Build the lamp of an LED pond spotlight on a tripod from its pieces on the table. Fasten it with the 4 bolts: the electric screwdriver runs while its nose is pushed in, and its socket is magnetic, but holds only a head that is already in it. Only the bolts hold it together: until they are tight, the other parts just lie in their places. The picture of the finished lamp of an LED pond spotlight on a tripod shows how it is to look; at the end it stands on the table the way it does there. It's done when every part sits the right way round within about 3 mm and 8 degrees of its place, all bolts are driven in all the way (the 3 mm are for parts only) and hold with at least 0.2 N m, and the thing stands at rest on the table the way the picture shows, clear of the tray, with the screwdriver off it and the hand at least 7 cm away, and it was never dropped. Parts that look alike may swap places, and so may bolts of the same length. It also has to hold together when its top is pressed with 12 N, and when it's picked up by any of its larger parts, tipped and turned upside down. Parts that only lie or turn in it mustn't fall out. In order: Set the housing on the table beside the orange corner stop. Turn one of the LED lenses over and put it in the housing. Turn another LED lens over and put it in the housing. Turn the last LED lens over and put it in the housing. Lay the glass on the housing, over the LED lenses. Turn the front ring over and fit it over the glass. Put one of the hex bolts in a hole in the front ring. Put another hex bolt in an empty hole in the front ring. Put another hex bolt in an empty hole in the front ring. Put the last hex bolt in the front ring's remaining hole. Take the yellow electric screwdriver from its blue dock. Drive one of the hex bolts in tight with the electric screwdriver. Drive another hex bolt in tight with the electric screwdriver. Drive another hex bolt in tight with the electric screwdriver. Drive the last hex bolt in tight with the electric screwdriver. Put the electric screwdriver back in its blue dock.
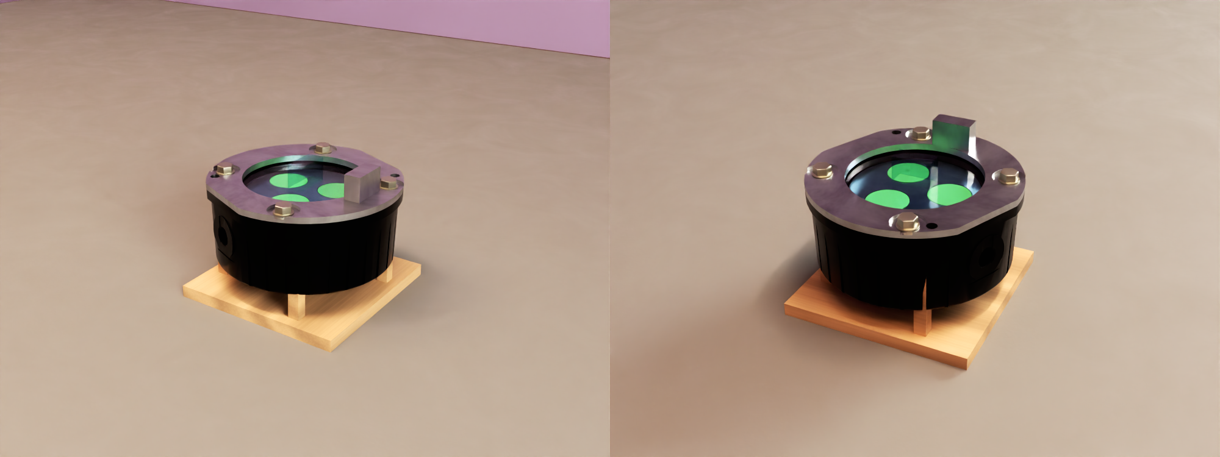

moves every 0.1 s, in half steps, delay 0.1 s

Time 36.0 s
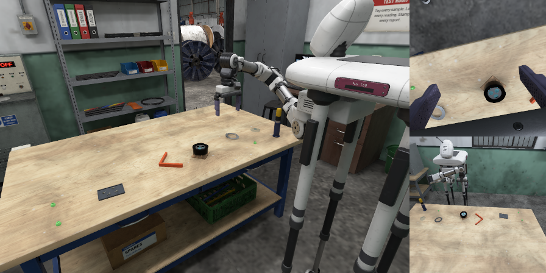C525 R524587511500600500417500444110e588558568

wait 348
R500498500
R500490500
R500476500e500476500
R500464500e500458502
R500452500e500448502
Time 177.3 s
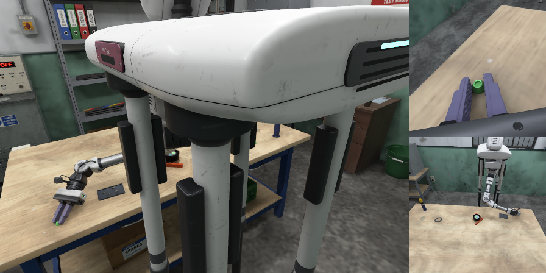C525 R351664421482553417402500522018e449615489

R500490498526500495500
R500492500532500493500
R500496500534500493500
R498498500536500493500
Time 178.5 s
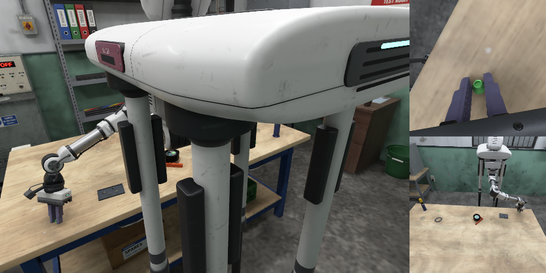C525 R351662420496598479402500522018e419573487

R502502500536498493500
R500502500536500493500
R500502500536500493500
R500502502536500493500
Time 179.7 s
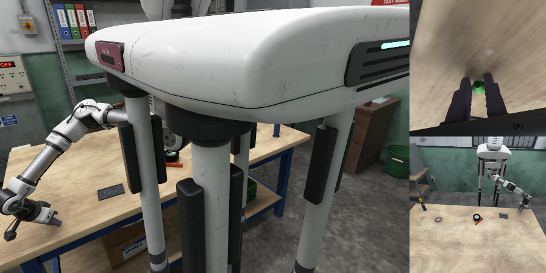C525 R351664421512585551402500521018e392566451

R502502500510500498500
R500502500
R500502500500500500500
hold
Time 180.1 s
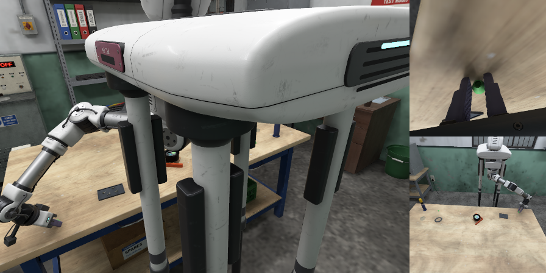C525 R351665421512583555402500522018e391566448

hold
hold
R500500500500500500518
hold
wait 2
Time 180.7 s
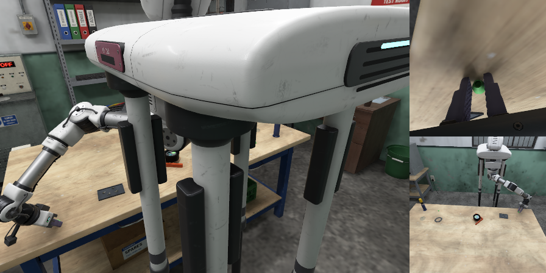C525 R352665421512583555402500521025e391566449

hold
hold
R500498500498500500500
R500496500494500502500
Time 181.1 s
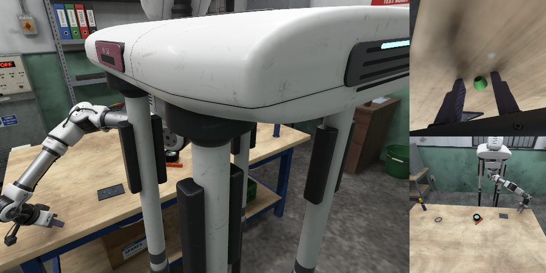C525 R352665421512583554402500521036e391566449

R500492502486500504500
R500486504476500505500
R500484504470500505500
R502488502466500507500
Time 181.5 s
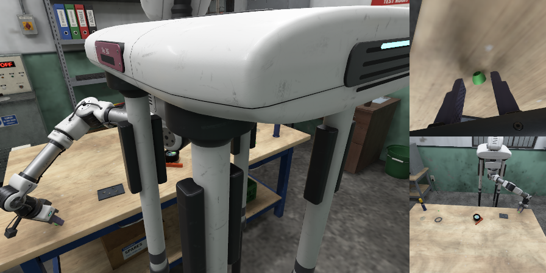C525 R352662422509590543402500521036e394564455

R502492500462500509500
R500494500462500509500
R498496502462500507500
R498498500462500507500
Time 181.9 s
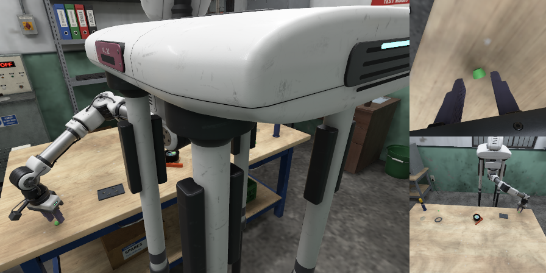C525 R352661422503598517402500521036e403562470

R500498500462500507500
R502496500462500509500
R500498502462500509500
R500498500462500507500
